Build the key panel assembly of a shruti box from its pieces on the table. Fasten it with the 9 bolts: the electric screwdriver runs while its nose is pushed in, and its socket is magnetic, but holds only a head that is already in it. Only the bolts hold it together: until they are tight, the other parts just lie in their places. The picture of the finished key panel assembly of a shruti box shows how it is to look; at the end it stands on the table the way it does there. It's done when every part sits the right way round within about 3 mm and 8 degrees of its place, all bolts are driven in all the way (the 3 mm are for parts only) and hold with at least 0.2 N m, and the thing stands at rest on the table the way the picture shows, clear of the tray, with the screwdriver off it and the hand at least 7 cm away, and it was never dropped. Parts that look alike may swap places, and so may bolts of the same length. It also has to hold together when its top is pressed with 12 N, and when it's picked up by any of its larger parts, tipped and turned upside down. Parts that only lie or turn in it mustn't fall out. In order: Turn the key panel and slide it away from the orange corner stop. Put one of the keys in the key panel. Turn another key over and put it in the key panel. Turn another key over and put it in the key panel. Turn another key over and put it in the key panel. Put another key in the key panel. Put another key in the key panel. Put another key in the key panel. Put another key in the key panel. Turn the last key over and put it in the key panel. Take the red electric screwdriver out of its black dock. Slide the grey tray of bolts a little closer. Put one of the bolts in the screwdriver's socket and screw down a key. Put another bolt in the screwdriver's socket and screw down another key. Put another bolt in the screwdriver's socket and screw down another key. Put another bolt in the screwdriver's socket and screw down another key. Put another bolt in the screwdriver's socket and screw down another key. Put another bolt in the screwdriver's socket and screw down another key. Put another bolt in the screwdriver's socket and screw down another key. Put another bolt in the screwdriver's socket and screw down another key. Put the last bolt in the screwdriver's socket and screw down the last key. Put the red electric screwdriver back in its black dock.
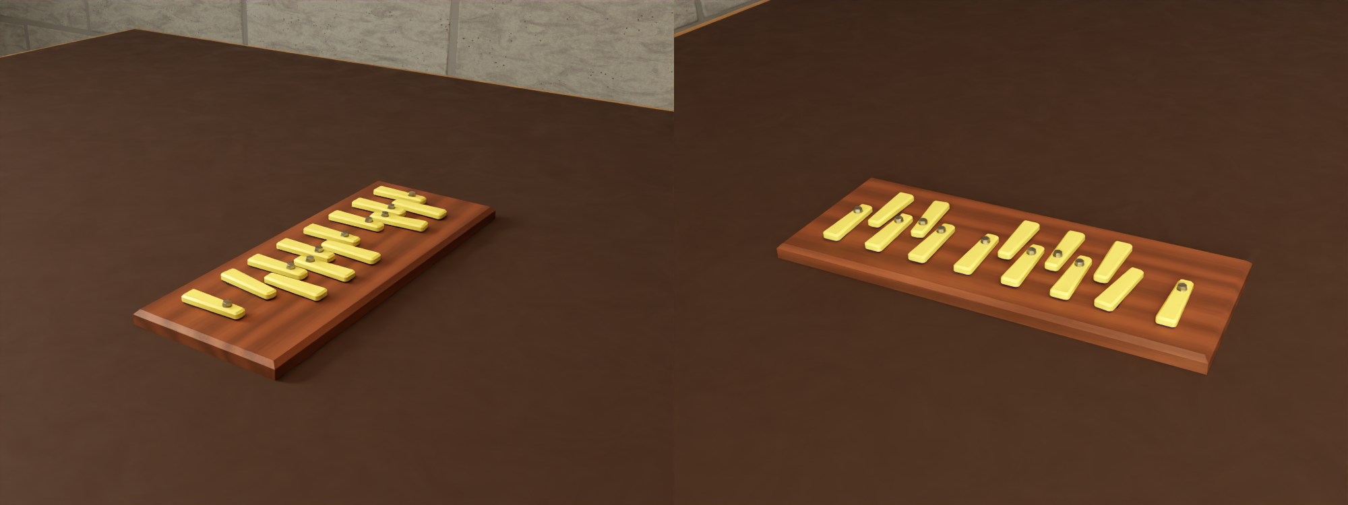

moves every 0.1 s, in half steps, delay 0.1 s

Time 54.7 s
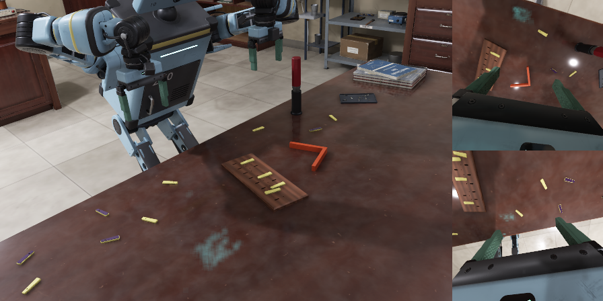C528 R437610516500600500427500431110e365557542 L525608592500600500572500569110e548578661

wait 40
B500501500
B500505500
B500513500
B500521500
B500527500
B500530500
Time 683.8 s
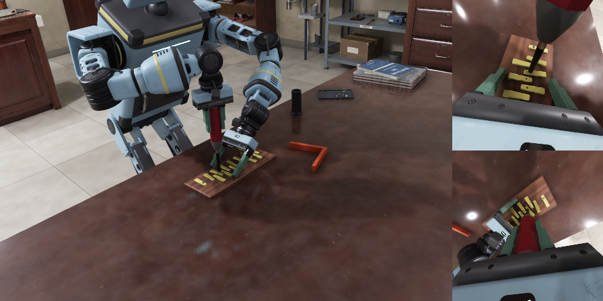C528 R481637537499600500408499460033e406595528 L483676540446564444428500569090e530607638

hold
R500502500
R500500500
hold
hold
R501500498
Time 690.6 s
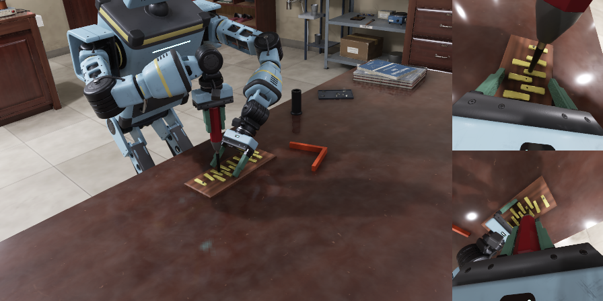C528 R481637537499600499408499460033e407601529 L483676540446564444428500569090e530607638

hold
R500508500
hold
hold
hold
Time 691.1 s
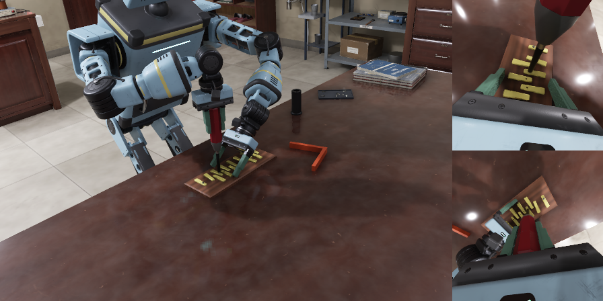C528 R481638537499600499408499460033e407602529 L483676540446564444428500569090e530607638

hold
hold
R500508500
hold
hold
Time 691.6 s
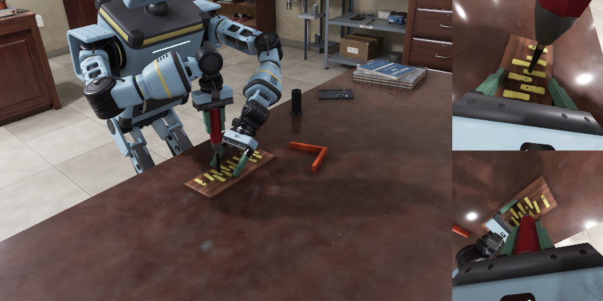C528 R481638537499600499408499460033e407602529 L483676540446564444428500569090e530607638

hold
hold
hold
hold
R500508500
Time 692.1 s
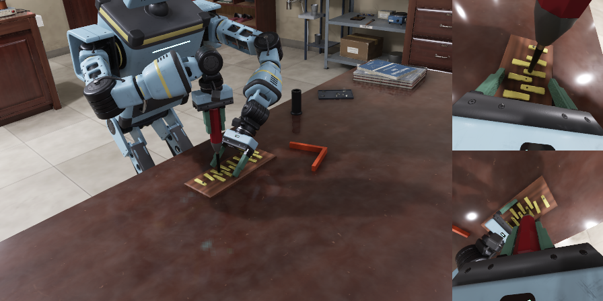C528 R481638537499600499408499460033e407602529 L483676540446564444428500569090e530607638

hold
hold
hold
hold
hold
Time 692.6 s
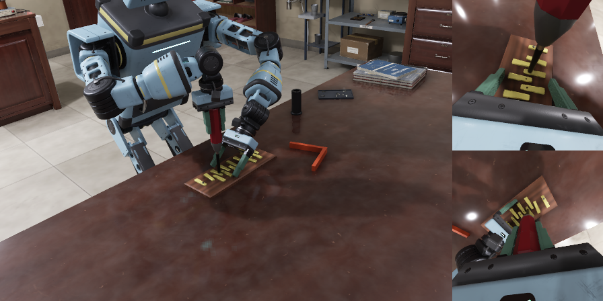C528 R481638537499600499408499460033e407602529 L483676540446564444428500569090e530607638

hold
hold
hold
hold
hold
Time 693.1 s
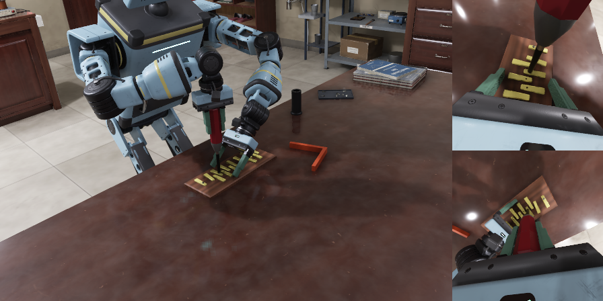C528 R481639537499600499408499460033e407602529 L483676540446564444428500569090e530607638

hold
hold
hold
hold
hold
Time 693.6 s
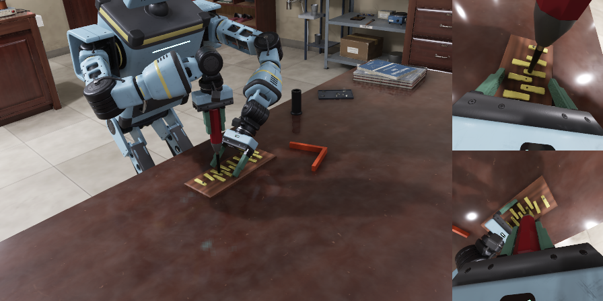C528 R481639537499600499408499460033e407602529 L483676540446564444428500569090e530607638

hold
hold
R500506500
hold
R500508500
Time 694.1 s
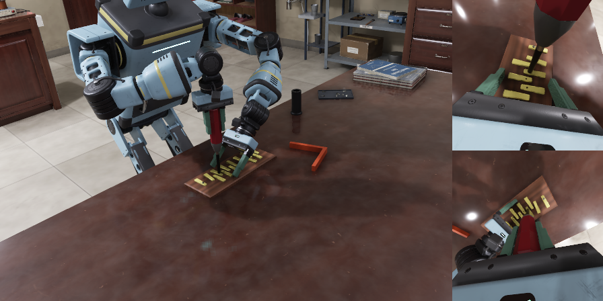C528 R481639537499600499408499460033e407602529 L483676540446564445428500569090e530607638

hold
hold
hold
hold
hold
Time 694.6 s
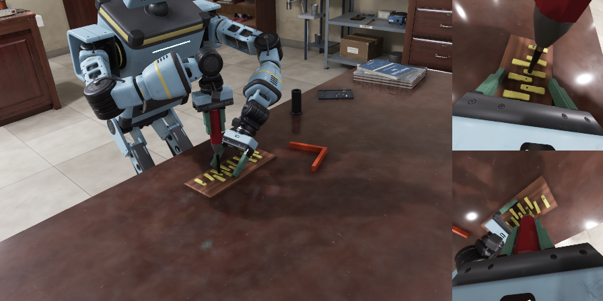C528 R481639537499600499408499460033e407602529 L483676540446564444428500569090e530607638

R500508500
hold
hold
hold
hold
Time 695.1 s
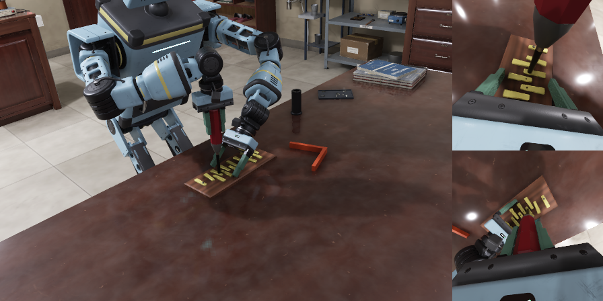C528 R481639537499600499408499460033e407602529 L483676540446564444428500569090e530607638

hold
R502508499
hold
hold
hold
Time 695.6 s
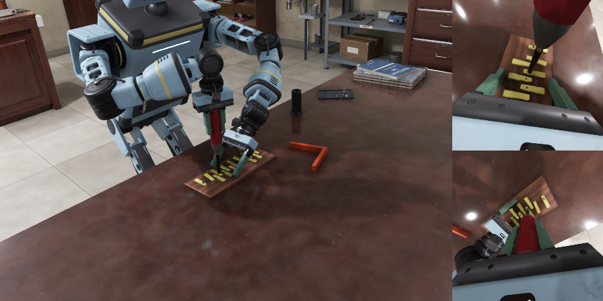C528 R481639537499600499408499460033e407602529 L483676540446564445428500569090e530607638

hold
hold
hold
hold
hold
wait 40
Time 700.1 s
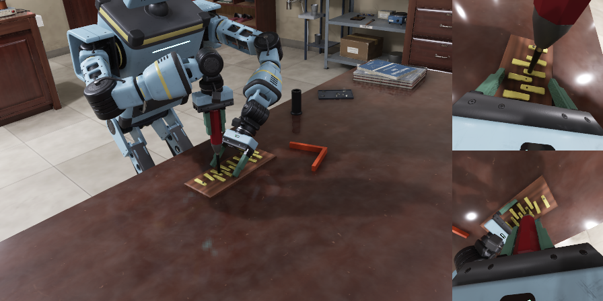C528 R481639537499600499408499460033e407602529 L483676540446564445428500569090e530607638

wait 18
R500506500
R500504500
R500500500e498494499
R500494500
R500488500e498480499 L499502502
R502482501 L501500504
R502476501e499472498 L504494505
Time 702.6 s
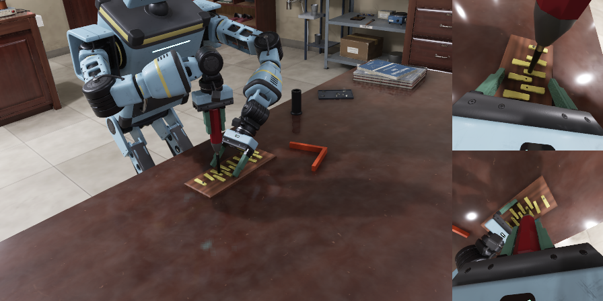C528 R481638537499600500408499460033e407600528 L483676540447564445428500569090e530607638

R501482502 L508482508
R501484502e500480500 L516470514502498499503
R508484508 L528462525503498497500
R516482514 L540462539507498494491
R522478521e523474508 L554468551511498489500
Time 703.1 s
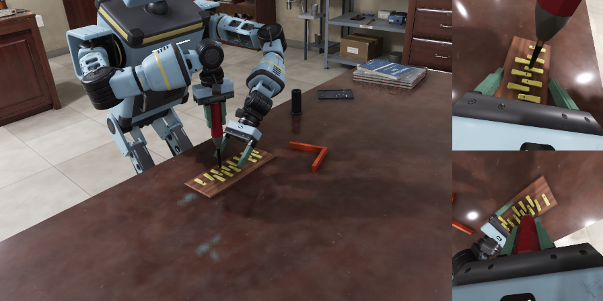C528 R482634538499600500408499460033e407594529 L488669545448566445427500569092e534600641

R528470525e526460509 L564468559517496485494
R528468527 L573470567520496482500
R528466527 L578470570522496481495
R530464527 L582468569522494481500e506418538
R528470527 L580474571524494481496
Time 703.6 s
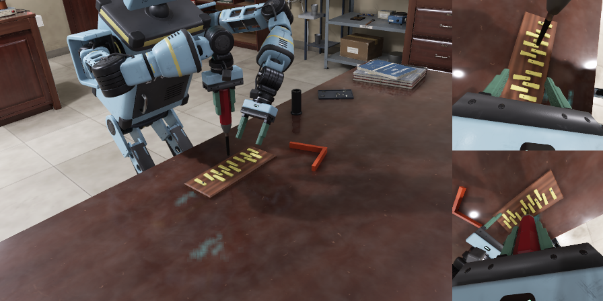C528 R490626545499600500408499460033e415588532 L507660562461581455424500565074e540580651

R528470527 L580476569522494481500e511456545
R527474528e533484520 L579484575524494483495e522486556
R527468528 L583474572524494481500e523492560
R523470523e522468519 L582468570522492481495e523496558
R514486515 L578474572521484486500e523506560
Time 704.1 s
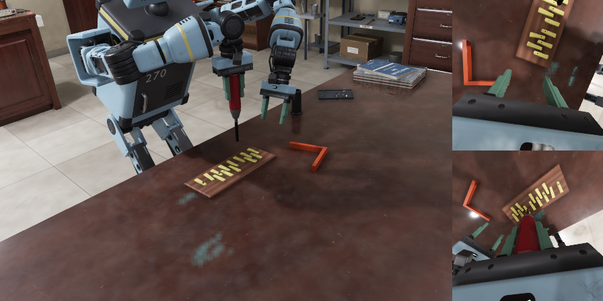C528 R497618553499600500408499460033e424581537 L529654582479594472421500561060e544569665

R510488507 L577470566518472489496e519504561
L576472564514454492500e517506562
L575470560511440495495e513504563
L573472561508430498500e510504564
L569476562506426498496e507504560
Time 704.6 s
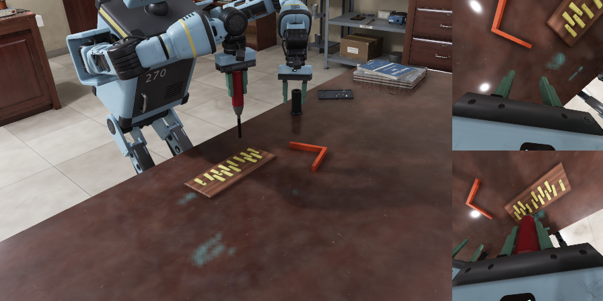C528 R499617554499600500408499460033e426579539 L550646599495598480403500525051e549570682

L571474559506422500500e507508554
L568478558506424500495
L570486564504424501500e502508545
L568492566504422501496e503520547
L569496568505420503500
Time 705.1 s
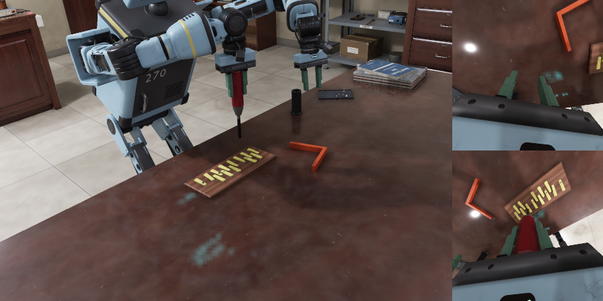C528 R499617554499600500408499460033e426579539 L569640616507599486411499454038e551571697

L567500568505422503496
L571500567503422503500
L568500566503424503495
L563500568503424503500e502518522
L555504570501424504496
